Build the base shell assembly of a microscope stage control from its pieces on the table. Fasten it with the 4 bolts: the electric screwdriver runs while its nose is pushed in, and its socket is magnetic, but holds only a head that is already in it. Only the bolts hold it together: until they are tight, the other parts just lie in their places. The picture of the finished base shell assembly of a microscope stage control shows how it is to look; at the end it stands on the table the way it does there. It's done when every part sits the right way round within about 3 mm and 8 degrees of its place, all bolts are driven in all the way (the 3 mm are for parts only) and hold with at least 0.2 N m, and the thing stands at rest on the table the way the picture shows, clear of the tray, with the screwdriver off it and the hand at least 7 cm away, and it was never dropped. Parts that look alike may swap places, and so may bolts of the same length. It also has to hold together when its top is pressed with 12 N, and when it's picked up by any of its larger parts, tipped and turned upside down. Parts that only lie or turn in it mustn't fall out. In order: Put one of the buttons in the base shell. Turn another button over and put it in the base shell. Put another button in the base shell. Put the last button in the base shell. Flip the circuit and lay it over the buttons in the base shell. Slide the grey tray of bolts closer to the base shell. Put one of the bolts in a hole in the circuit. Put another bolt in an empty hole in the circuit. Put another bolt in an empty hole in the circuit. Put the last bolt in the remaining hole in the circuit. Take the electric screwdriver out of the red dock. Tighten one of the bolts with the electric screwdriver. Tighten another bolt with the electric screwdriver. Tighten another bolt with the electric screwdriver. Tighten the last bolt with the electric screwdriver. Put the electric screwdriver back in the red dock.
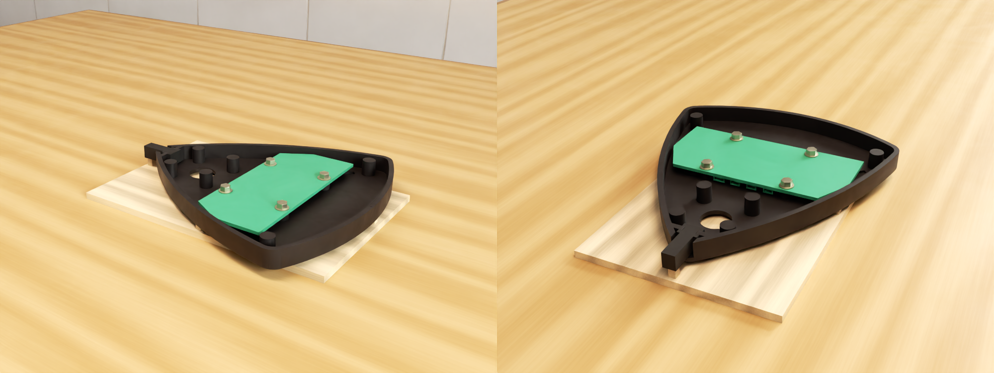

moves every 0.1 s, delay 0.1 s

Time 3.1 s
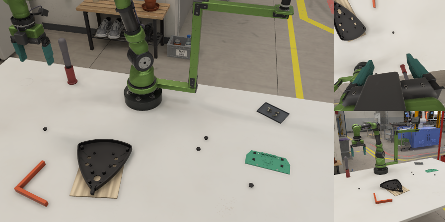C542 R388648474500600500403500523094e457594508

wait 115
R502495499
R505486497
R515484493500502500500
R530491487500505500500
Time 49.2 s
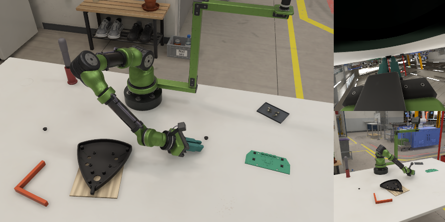C542 R531721440584548525472500596012e434640455

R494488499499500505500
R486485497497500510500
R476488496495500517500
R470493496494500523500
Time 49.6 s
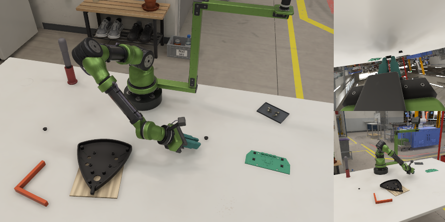C542 R527716439578558523472500596012e437630459

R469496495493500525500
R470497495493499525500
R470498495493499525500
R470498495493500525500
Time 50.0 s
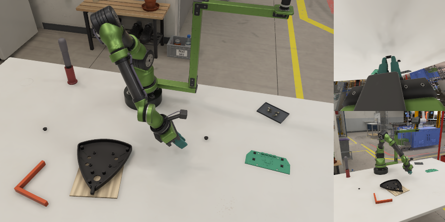C542 R515714438554582516472500596013e452610471

R471499495493500525500
R471500495493500525500
R470501495493500525500
R469502494493500525500
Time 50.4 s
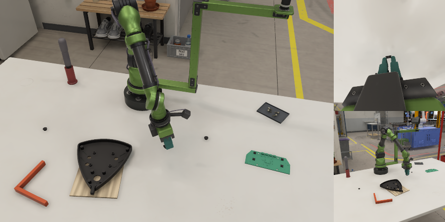C542 R500714435515599505472500596012e467601480

R468504494493499525500
R470506495493499523500
R473509495494500521500
R479512496496500516500
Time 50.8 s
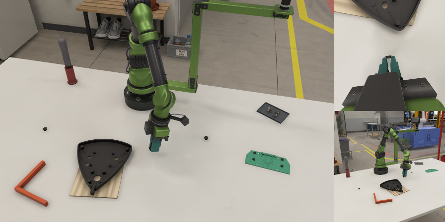C542 R488715433483598495471500596012e477600482

R487514498498500508500e506507488
R493513500
R497511500
R499508500500500500514
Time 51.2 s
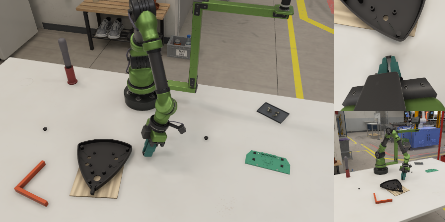C542 R481722431469595491471500596012e481603478

hold
hold
hold
hold
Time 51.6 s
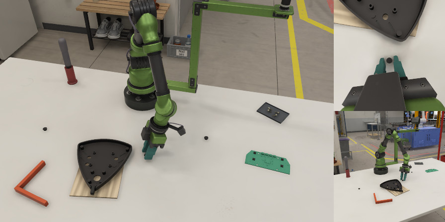C542 R481723431469595491471500596026e481604476

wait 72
R500499500
R500492500500500499500
R501486500501500496500
R501485500503500490500
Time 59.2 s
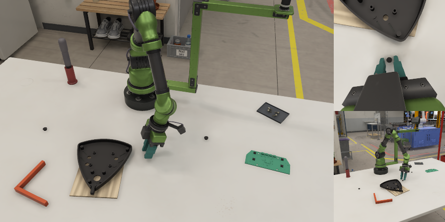C542 R481721431470595491471500596026e481603477

R503488500505500484500
R504496500505500483500
R503503500504500485500
R502509500503500490500
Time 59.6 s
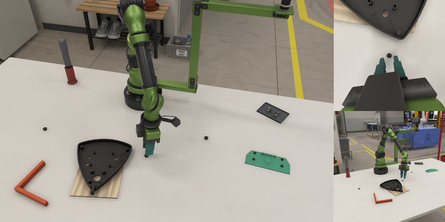C542 R482717432492600498471500596026e472600481

R501510500501500494500
R500507500
hold
hold
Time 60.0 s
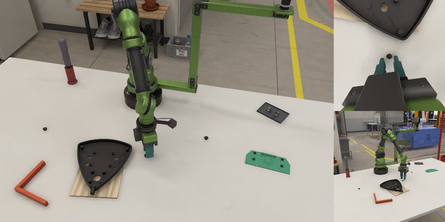C542 R483720431500600499471501596026e468602478

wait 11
R500501500
R501505501
R501507501
R500507500
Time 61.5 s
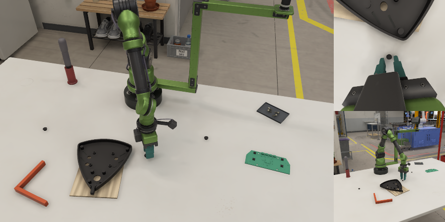C542 R483722432500600499471501596026e468602478

R500505500
R500503500
R500502500501500500474
hold
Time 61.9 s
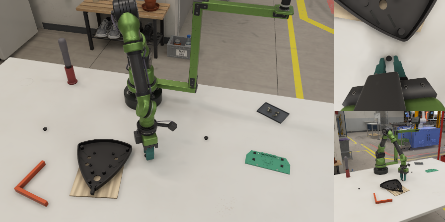C542 R483724432500600499471500596026e468603476

hold
hold
hold
hold
